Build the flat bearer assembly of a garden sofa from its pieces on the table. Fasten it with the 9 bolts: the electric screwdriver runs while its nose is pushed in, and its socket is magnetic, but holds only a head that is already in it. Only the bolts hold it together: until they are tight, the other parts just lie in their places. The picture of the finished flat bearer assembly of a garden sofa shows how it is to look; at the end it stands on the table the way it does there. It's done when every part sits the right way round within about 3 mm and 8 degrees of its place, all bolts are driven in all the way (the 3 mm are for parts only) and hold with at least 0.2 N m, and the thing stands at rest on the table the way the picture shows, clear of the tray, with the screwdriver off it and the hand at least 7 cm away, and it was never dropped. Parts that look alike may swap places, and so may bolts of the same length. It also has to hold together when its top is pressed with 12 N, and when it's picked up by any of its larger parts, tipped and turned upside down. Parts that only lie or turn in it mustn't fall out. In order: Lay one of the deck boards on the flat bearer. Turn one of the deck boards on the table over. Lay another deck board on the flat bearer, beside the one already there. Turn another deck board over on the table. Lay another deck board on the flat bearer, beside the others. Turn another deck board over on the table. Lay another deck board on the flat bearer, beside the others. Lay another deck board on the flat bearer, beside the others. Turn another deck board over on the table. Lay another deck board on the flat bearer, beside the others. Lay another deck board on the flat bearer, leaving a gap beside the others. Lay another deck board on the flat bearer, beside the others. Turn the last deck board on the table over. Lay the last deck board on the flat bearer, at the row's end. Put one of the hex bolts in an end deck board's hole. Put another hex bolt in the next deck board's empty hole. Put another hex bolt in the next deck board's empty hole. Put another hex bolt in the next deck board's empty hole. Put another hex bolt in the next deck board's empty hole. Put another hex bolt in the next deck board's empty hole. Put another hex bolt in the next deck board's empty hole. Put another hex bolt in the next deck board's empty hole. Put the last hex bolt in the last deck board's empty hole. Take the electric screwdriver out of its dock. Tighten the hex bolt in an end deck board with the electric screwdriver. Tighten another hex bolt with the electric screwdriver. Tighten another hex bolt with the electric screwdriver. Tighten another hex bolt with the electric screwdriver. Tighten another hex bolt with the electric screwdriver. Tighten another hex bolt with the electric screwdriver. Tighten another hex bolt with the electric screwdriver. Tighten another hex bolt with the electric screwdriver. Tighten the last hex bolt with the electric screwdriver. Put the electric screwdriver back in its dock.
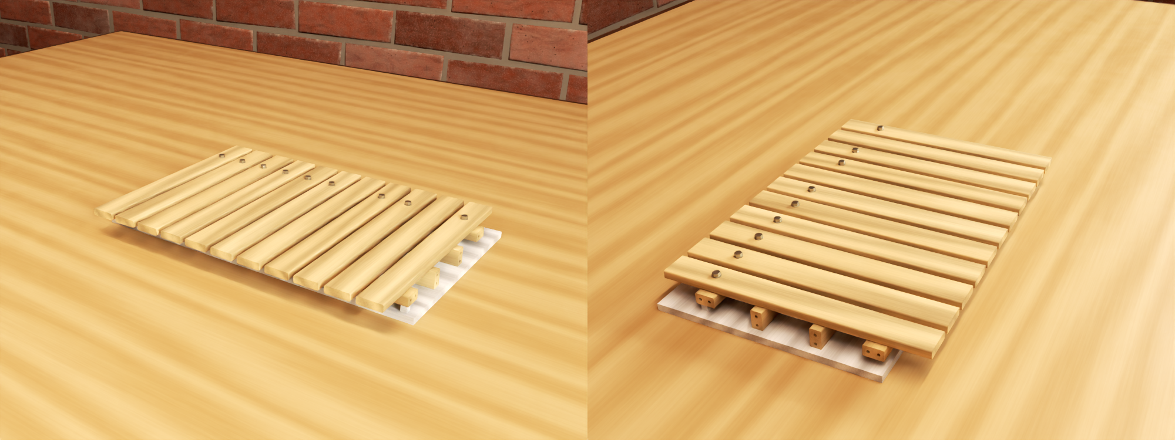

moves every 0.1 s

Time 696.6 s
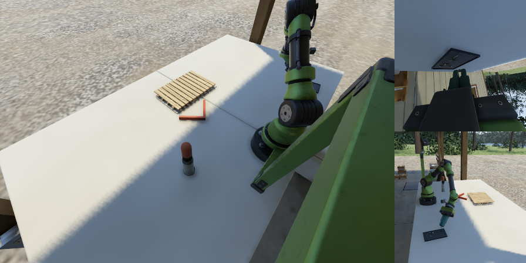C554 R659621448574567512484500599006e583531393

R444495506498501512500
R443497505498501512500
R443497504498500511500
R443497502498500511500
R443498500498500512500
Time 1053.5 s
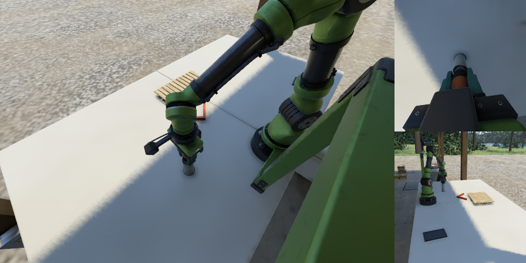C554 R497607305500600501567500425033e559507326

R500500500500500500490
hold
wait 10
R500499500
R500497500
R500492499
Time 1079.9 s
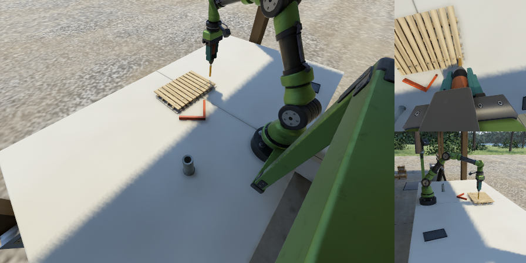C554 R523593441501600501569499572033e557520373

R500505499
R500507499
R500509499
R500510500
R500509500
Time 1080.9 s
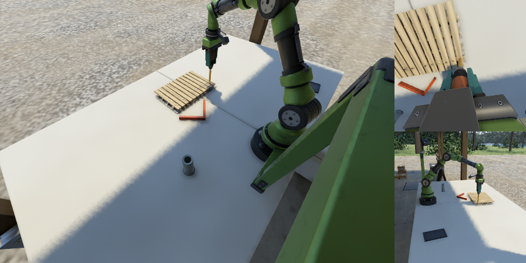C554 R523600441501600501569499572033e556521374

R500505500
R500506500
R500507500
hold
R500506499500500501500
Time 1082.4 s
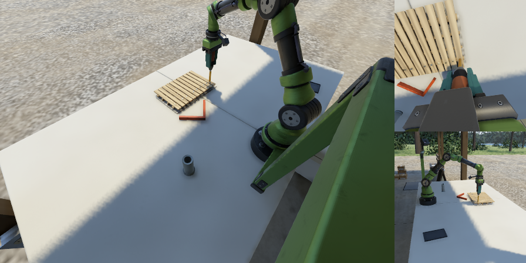C554 R523601441501600500569499572033e556521375

R499506500
hold
hold
R500506500
hold
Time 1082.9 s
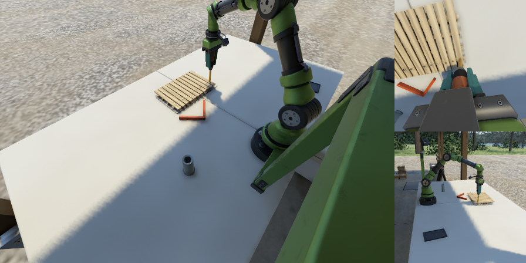C554 R523601441501600500569499572033e556521375

R499506500
R499506500
hold
hold
R499506500
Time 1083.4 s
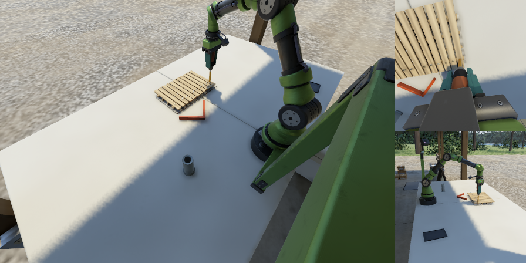C554 R523602441501600500569499572033e556522375

R500507500
hold
hold
hold
hold
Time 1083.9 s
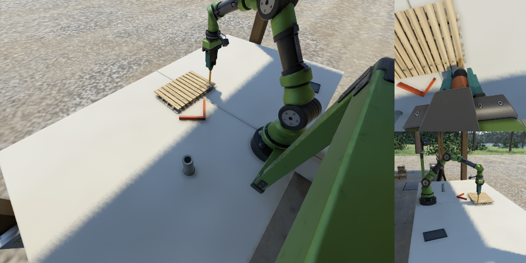C554 R523602441501600500569499572033e556522375

hold
hold
R500506499
hold
R500506500
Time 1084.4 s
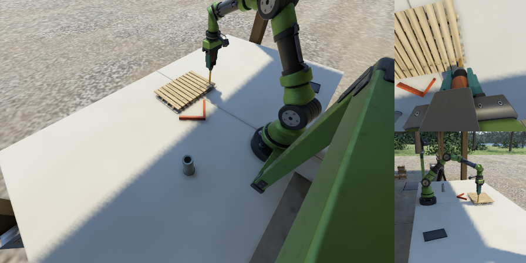C554 R523602441501600501569499572033e556521375

hold
R500506500
R500507500
hold
hold
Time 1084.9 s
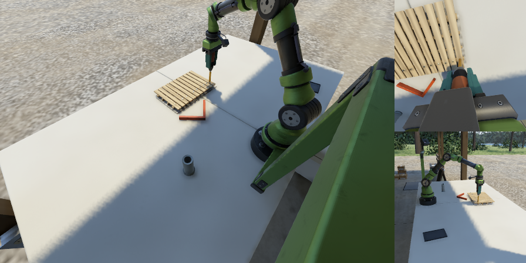C554 R523602441501600500569499572033e556522375

R500507500
hold
R499507500
hold
hold
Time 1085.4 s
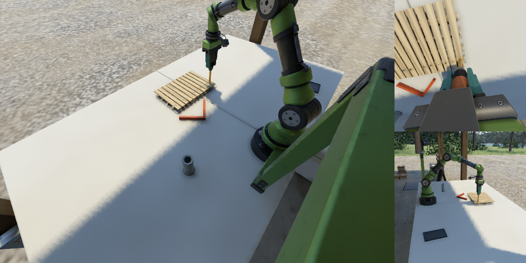C554 R523602441501600500569499572033e556522375

hold
hold
hold
hold
hold
hold
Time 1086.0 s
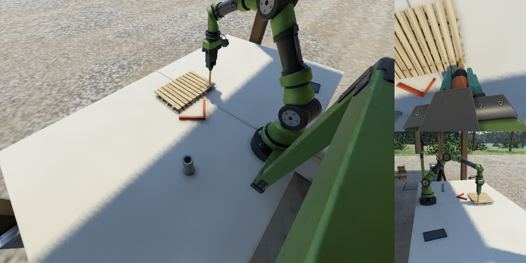C554 R523602441501600500569499572033e556522375

hold
hold
hold
hold
hold
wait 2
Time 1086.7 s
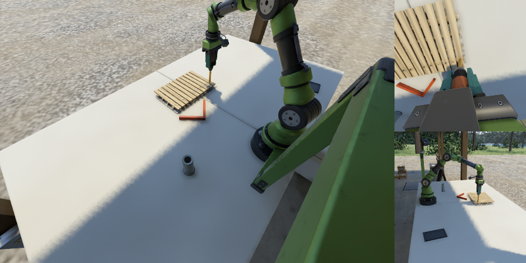C554 R523602441501600500569499572033e556522375

hold
hold
hold
hold
hold
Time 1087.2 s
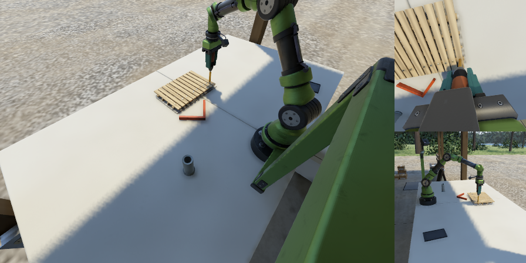C554 R523602441501600500569499572033e556522375

R500507499
hold
hold
hold
hold
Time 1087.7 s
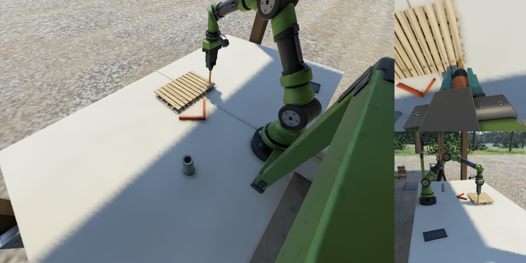C554 R523602441501600501569499572033e556521375

hold
hold
hold
hold
hold
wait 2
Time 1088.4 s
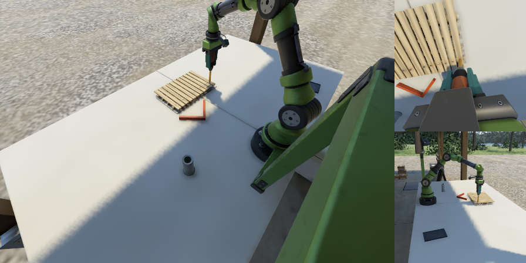C554 R523602441501600501569499572033e556521375

hold
hold
hold
hold
hold
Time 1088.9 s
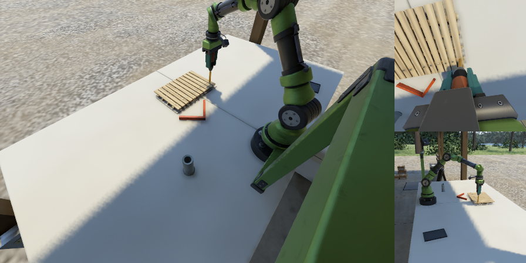C554 R523602441501600501569499572033e556521375

hold
hold
hold
hold
hold
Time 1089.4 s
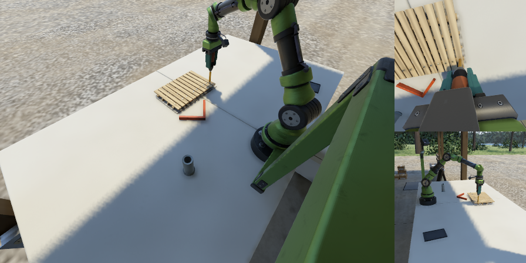C554 R523602441501600501569499572033e556521375

hold
hold
hold
hold
hold
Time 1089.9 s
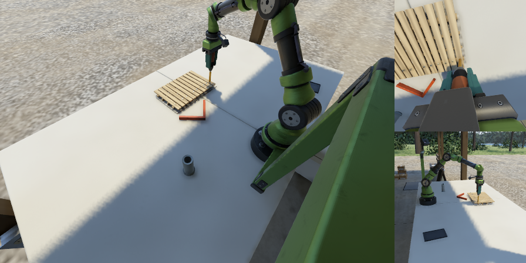C554 R523602441501600501569499572033e556521375

hold
hold
hold
hold
hold
hold
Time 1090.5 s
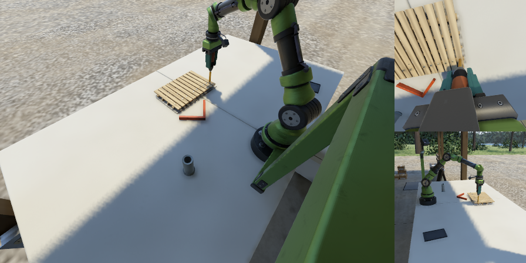C554 R523602441501600501569499572033e556521375

hold
hold
hold
hold
hold
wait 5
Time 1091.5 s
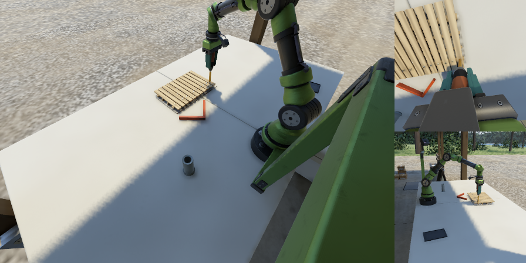C554 R523602441501600501569499572033e556521375

hold
hold
R500506500
R500504499
R499501498501500499500
R497499496504500497500
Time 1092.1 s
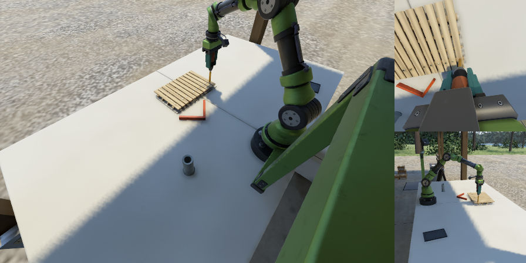C554 R523602441501600502569498572033e556521374

R494500493507500493500
R491502491510500490500
R489503489512500488500
R489504489512500488500
R489504490512500488500
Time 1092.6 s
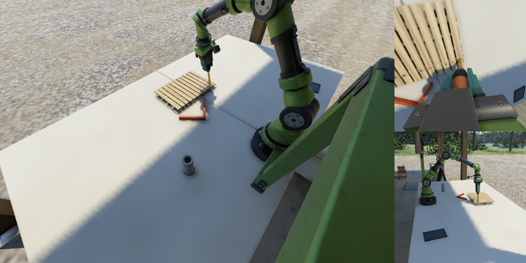C554 R519602437518597518567474570033e548519365

R490504491511500490500
R493501493509499493500
R495497496505499496500
R498492498
R500491499498500502500
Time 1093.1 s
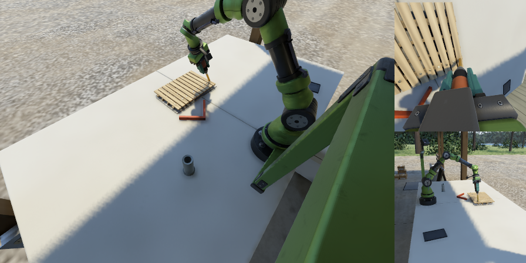C554 R515602433531589533561455565033e543520359

R502491502494500506500
R504493504490500509500
R505493505488500512500
R505494505487500513500
R504494505487500512500
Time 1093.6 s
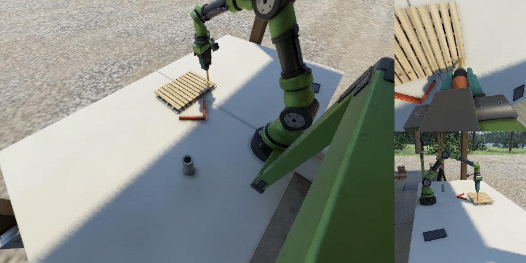C554 R517598435515598516567478571033e550518365

R503494504488500512500
R502497503491500510500
R502500503494500507500
R501502501496500503500
R501502500
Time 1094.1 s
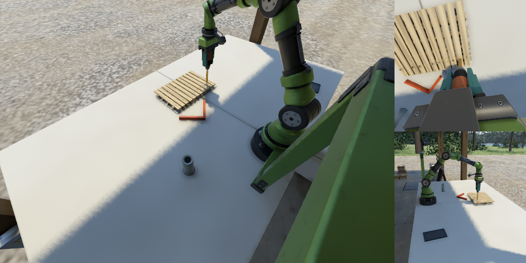C554 R518598436500600501569499573033e555519371

hold
hold
hold
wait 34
R499500501
R499502501
